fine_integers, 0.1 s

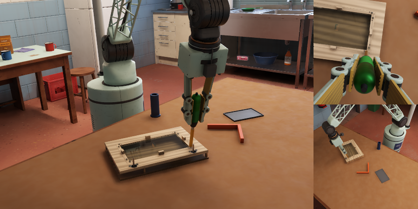R 132 -755 168, -3 24 -97, 100 7 -1, 31. Base. Camera -252 -1659 574, 26 90 -35, 95 -29 -5
13200,-75511,16789,-20132,-21511,-2339,3081,0,0,0

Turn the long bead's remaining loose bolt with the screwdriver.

13229,-75650,16690,-20135,-21504,-2410,1997,5,3,0
